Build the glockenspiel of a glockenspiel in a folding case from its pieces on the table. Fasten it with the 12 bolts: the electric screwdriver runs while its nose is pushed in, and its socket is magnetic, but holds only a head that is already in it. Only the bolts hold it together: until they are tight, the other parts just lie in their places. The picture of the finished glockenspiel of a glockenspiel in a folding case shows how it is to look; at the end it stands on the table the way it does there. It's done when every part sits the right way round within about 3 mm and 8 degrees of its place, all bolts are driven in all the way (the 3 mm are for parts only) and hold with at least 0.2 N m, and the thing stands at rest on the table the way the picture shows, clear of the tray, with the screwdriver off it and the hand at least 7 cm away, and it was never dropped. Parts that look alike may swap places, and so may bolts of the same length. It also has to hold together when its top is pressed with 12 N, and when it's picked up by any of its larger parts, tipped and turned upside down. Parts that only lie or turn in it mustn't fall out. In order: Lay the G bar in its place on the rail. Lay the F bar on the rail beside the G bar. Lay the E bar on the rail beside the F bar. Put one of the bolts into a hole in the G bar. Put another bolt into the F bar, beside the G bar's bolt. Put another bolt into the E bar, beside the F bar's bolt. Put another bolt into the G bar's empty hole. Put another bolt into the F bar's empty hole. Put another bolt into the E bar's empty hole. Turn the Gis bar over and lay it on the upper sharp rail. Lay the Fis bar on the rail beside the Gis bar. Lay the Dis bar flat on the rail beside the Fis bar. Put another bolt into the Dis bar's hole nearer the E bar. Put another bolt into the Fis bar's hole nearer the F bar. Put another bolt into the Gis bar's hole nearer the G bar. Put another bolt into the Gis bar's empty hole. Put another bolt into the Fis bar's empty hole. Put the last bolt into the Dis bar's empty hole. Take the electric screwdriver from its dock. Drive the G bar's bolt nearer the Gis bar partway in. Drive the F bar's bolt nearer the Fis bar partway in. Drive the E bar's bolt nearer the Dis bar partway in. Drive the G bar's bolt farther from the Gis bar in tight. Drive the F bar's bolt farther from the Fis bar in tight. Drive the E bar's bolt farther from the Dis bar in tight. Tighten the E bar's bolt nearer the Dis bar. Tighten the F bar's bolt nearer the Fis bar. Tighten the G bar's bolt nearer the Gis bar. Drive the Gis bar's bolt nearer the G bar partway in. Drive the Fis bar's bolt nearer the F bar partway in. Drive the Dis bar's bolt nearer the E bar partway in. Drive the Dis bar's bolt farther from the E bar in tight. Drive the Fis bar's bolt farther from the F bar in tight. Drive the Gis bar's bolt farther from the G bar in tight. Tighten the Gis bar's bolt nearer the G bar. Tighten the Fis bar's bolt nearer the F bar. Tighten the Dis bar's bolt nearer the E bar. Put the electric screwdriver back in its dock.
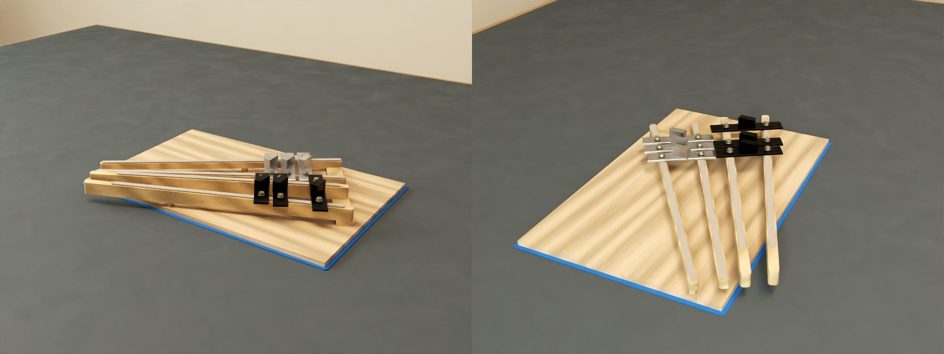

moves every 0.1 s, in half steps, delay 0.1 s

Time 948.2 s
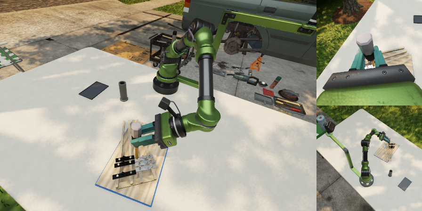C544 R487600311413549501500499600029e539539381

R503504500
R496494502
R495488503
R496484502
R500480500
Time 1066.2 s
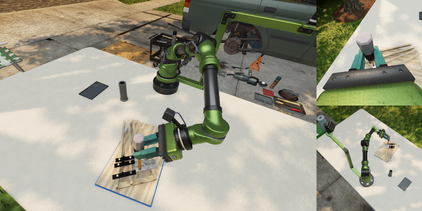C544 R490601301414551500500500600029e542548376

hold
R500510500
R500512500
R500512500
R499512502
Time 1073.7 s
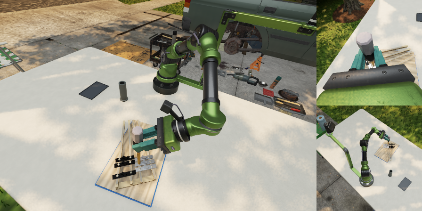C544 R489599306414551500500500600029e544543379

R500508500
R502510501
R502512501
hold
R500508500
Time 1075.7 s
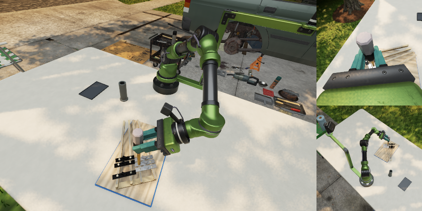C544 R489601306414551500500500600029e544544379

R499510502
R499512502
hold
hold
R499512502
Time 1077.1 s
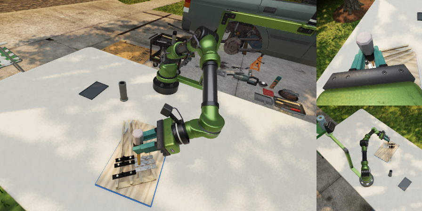C544 R489601306414551500500500600029e544544379

hold
hold
hold
hold
hold
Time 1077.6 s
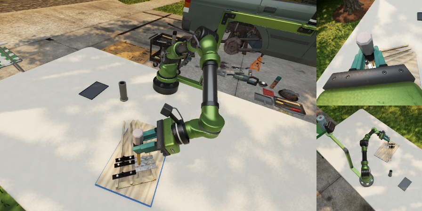C544 R489601306414551500500500600029e544544379

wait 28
R499508502
R499504502
R499492502
R500480503
R498476509
R496474518
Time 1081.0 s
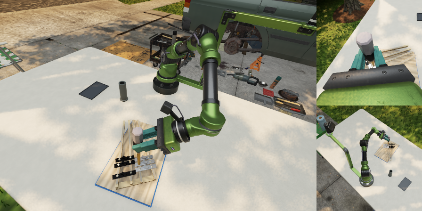C544 R489599307414551500500500600029e544543379

R494490521
R495502519
R499506512
R501506506
R502506501
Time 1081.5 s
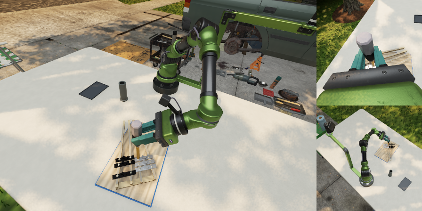C544 R488598311414551500500500600029e543538383

hold
hold
hold
hold
hold
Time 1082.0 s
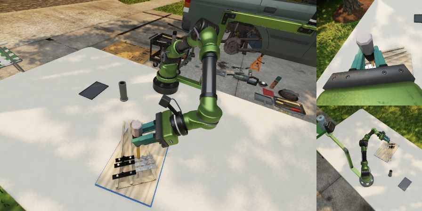C544 R488598311414551500500500600029e544539382

hold
hold
hold
hold
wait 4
R497502500
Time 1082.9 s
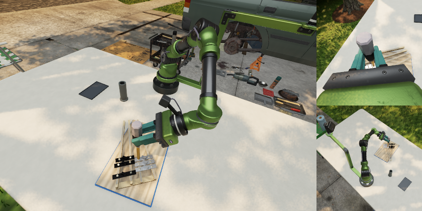C544 R488598311414551500500500600029e544539382

R497504500
R500506500
R503508500
R500508500
R500508500
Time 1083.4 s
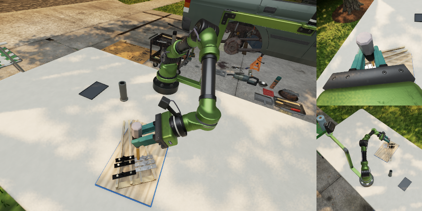C544 R488600311414551500500500600029e544539382

R500510500
R500510500
hold
hold
hold
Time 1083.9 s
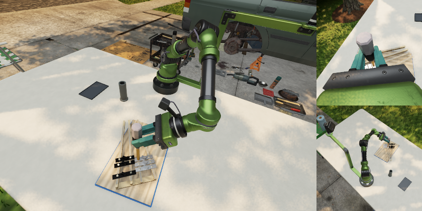C544 R488601311414551500500500600029e544540382

hold
hold
hold
hold
hold
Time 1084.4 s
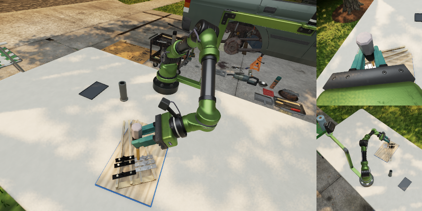C544 R488601311414551500500500600029e544540382

hold
hold
hold
hold
hold
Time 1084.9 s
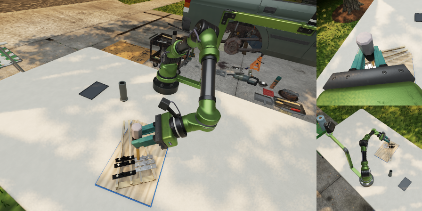C544 R488601311414551500500500600029e544540382

R500508500
R500512500
hold
R499510502
R499512502
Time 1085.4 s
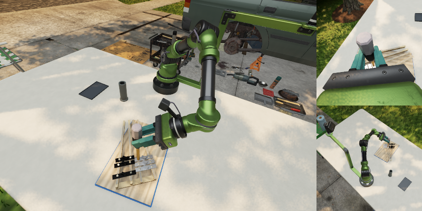C544 R488601311414551500500500600029e544540382

hold
R500512500
R499514502
hold
hold
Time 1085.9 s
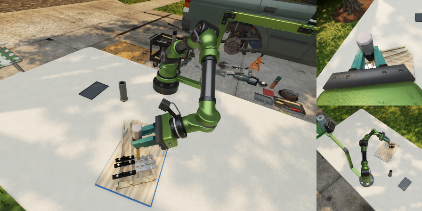C544 R488601311414551500499500600029e544540381

R499512502
hold
R499514502
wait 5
R499512502
hold
hold
hold
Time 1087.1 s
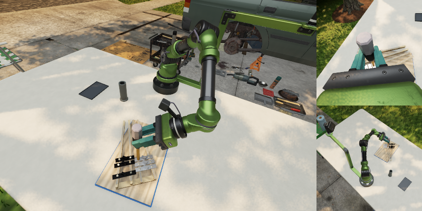C544 R488601311414551500500500600029e544540382

hold
hold
hold
hold
hold
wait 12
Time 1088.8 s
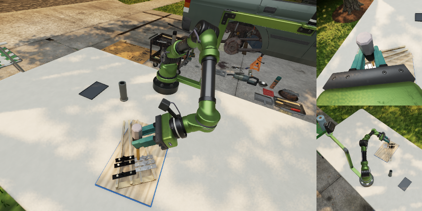C544 R488601311414551500500500600029e544540382

hold
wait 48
R499508502
R499502502
R499490502
R497480500
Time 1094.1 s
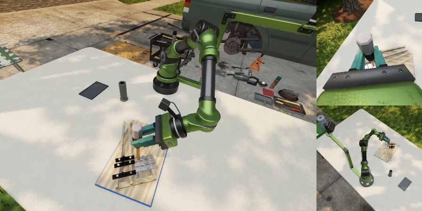C544 R488601311414551500500500600029e544540382

R495472496503500500500
R490466497
R481476492507500501500
R473488486512500501500
R473500486512500501500
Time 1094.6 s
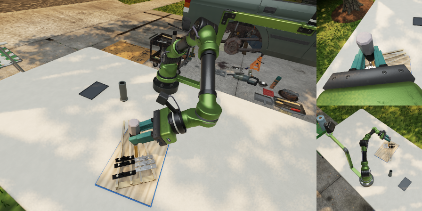C544 R486595310414551501500497600029e542539382

R475506490507500501500
R487508495504500501500
R497506498
hold
hold
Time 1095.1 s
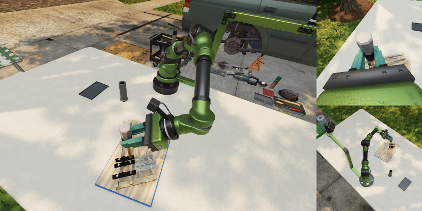C544 R481596308414550505500490600029e540543378

hold
hold
hold
hold
hold
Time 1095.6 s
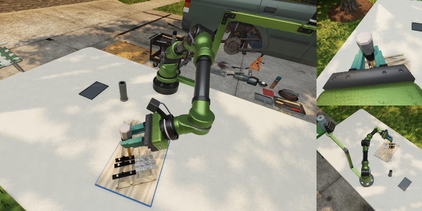C544 R481596308414550505500491600029e540543378

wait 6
R500500500
R500502500
R500504500
R500506500
R500508500
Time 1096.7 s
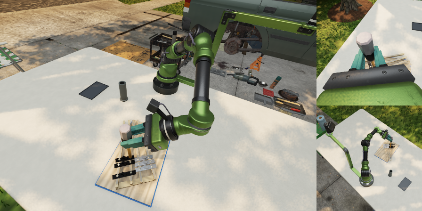C544 R481597308414550505500491600029e540543378

R500508500
R502510501
R502512501
R500514500
hold
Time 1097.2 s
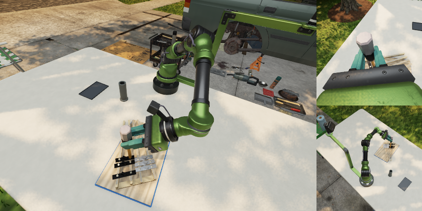C544 R481598308413550505500490600029e540543378

hold
hold
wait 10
R500508500500500500500
R502508497503500502500
R505510494505500504500
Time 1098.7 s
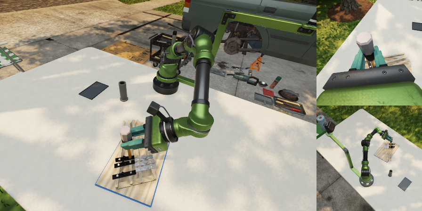C544 R481598308413550505500490599029e540544377

R505510494505500504500
R504510498502500504500
hold
hold
hold
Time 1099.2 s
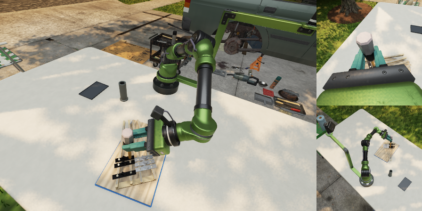C544 R482599306412546506500486599029e541547376

hold
hold
hold
hold
hold
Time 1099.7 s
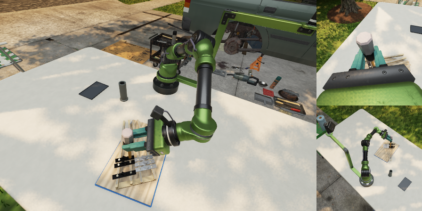C544 R482599306412547506500486599029e541547376

hold
hold
hold
R498506499498500499500
R500506503496500499500
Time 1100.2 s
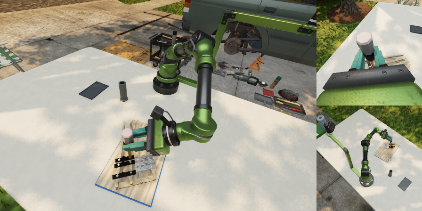C544 R482599307412547507500486599029e541547376

R497506510490500497500
R495506516485500496500
R494504518484500495500
R496506518485500496500
R499506514488502499500
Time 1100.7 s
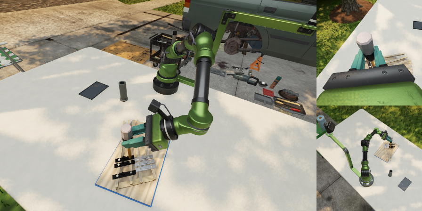C544 R481599309413550502499494600029e540541380

R500506510493502499500
R496506505497500498500
hold
hold
hold
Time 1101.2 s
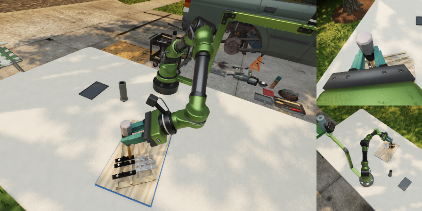C544 R480599312414551500500500600029e540538382

hold
hold
hold
hold
hold
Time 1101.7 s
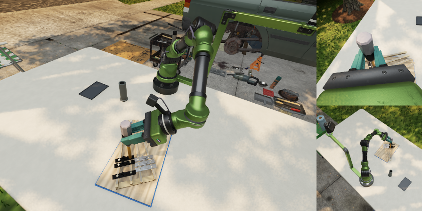C544 R480599312414551500500500600029e540538382

hold
hold
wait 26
R500504500
R500500500
R500494500
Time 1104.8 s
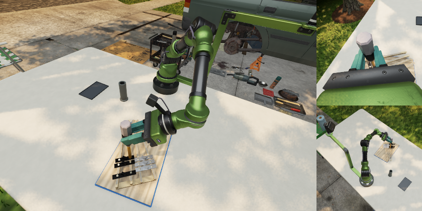C544 R480599312414551500500500600029e540538382

R500484500
R500472497
R502470491
R503478487
R502492481
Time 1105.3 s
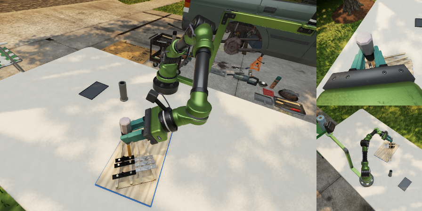C544 R480594311414551500500500600029e540537383

R502502481
R503510487
R502514494
R502510497
R501506498
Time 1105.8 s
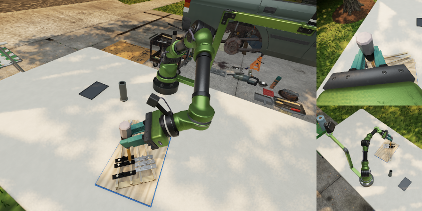C544 R481595307414551500500500600029e540540380

hold
hold
R500500500
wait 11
R502502501
R502504501
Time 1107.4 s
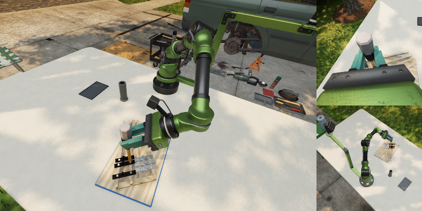C544 R481596307414551500500500600029e540541380

R502506501
R500506500
R500508500
R500508500
R500510500
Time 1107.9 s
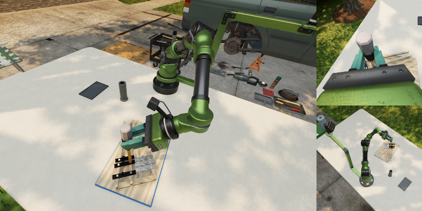C544 R481598307414551500500500600029e540541379

hold
R500510503
R500508503
hold
hold
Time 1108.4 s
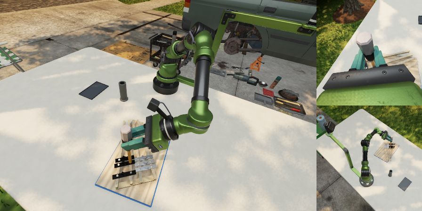C544 R481598307414551499499500600029e540541379

hold
hold
hold
hold
hold
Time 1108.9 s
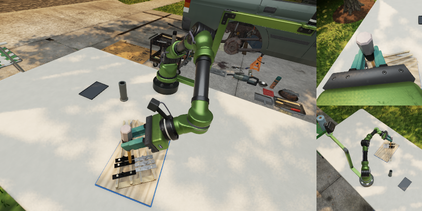C544 R481598307414551499500500600029e540541379

hold
hold
hold
hold
hold
